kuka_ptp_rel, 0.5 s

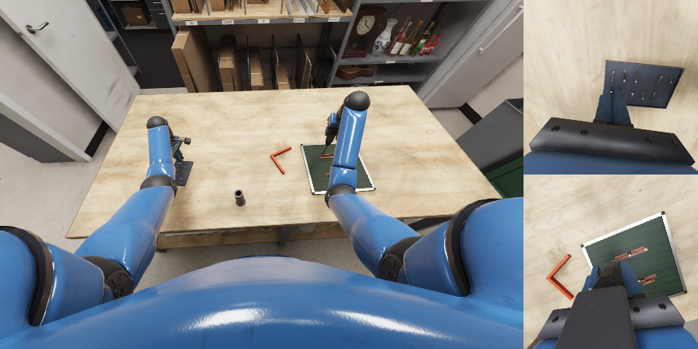R joints 14 34 91 2 -106 -4, 654 -357 192, 33 -6 -94, -17 -99 0, 37. L joints 17 44 48 0 -92 60, 656 387 48, 0 1 -100, -97 23 0, 5. Torso joints 623. Base. Camera 100 -5 773, 52 -3 -86, -6 -100 0

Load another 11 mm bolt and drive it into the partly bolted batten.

R: PTP_REL {A1 0.03, A2 -0.24, A3 -0.29, A4 0.01, A5 0.50, A6 -0.03}
R: GRIP(27.2)
L: GRIP(7.7)
